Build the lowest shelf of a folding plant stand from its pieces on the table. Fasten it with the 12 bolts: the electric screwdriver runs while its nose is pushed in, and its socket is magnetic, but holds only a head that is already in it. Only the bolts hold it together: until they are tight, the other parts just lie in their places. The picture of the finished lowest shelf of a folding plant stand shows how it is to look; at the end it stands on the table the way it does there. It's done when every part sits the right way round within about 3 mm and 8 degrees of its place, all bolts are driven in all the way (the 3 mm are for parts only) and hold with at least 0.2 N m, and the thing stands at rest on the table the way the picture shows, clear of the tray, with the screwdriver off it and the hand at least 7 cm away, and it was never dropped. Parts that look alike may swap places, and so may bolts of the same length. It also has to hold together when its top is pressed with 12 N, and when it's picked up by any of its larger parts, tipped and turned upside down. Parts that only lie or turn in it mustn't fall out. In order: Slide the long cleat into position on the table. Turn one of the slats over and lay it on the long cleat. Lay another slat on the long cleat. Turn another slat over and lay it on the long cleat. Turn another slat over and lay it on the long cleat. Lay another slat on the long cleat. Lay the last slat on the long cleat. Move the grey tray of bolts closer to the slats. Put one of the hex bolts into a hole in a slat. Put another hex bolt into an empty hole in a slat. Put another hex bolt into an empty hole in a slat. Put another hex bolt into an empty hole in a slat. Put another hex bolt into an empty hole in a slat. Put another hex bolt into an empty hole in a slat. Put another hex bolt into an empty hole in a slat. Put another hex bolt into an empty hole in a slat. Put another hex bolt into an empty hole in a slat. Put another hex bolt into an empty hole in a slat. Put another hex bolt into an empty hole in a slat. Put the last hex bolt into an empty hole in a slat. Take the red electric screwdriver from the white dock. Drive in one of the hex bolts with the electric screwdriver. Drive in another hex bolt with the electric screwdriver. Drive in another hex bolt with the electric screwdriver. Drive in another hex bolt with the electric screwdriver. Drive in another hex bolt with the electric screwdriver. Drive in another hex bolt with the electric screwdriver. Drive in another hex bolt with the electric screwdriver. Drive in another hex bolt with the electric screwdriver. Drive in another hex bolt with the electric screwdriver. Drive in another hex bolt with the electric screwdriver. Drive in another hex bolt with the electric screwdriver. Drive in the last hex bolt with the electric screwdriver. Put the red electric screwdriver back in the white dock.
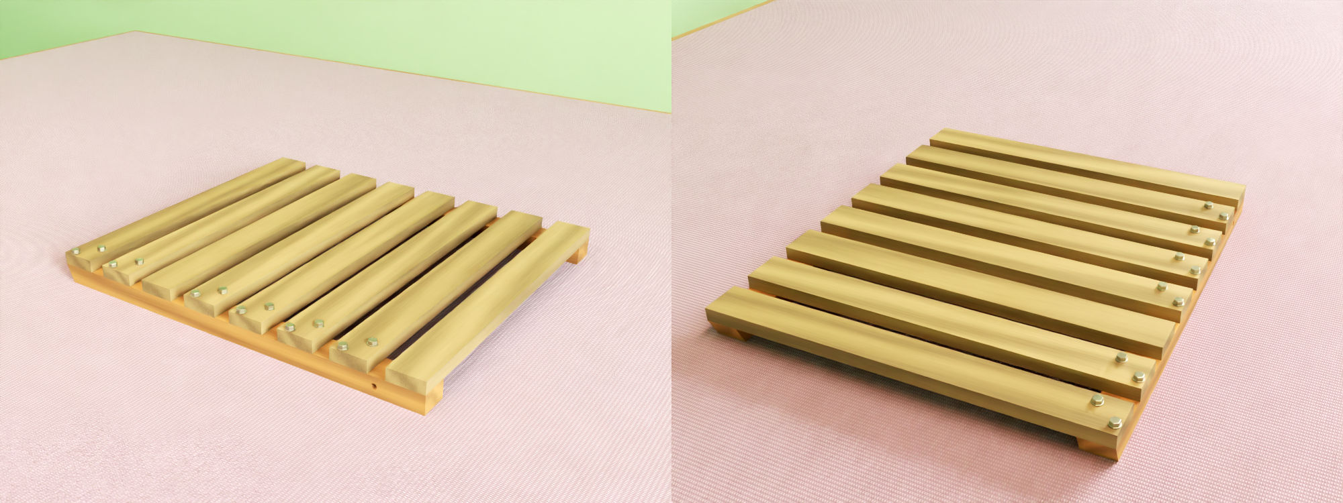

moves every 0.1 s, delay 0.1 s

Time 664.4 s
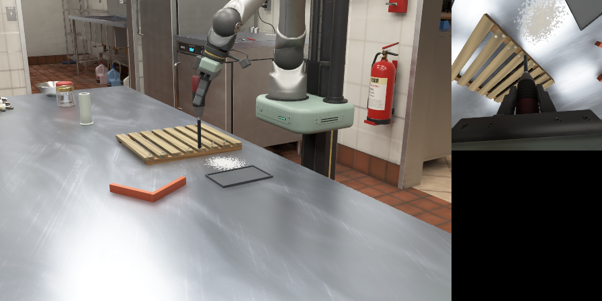C517 R480574597463593502481494402035e551479661

hold
hold
hold
hold
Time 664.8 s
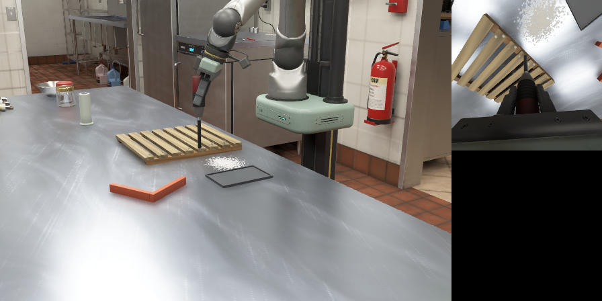C517 R480574597463593502481494402035e551479661

hold
hold
hold
R500505500
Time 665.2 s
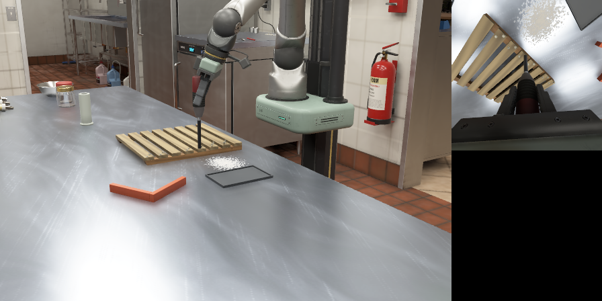C517 R480574597463593502481494402035e551479661

hold
hold
hold
R500505501
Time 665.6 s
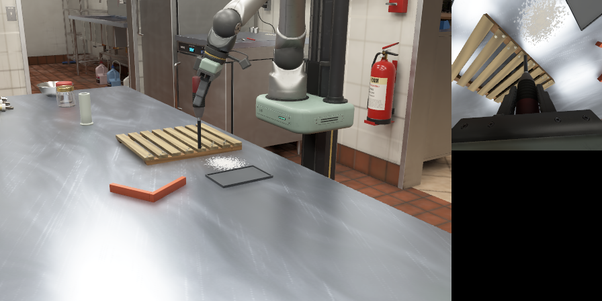C517 R480574596463593502481494402035e551480661

hold
hold
hold
R500505500
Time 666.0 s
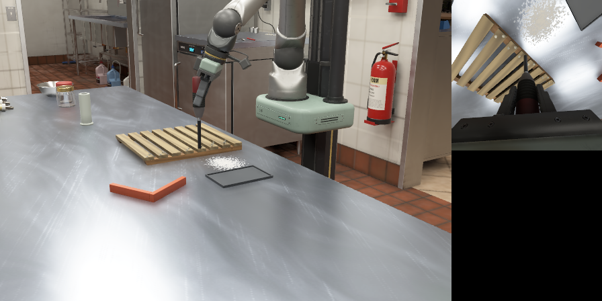C517 R480575596463593502481494402035e551479661

hold
hold
R500506501
hold
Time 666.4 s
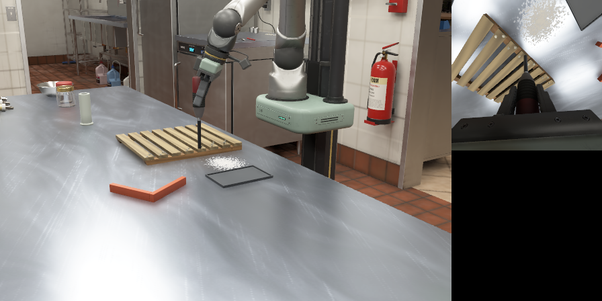C517 R480575596463593502481495402035e551480661

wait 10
R500505500
R500502499
R500499498501500499500
R499499495503500499500
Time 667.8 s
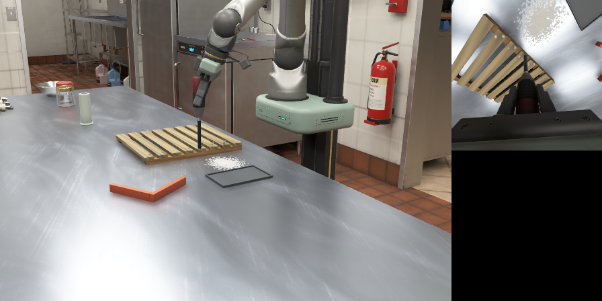C517 R480574596463593502481495402035e551480660

R498500490507500499500
R497501483513500498500
R496502478516500497500
R495503477516500497500
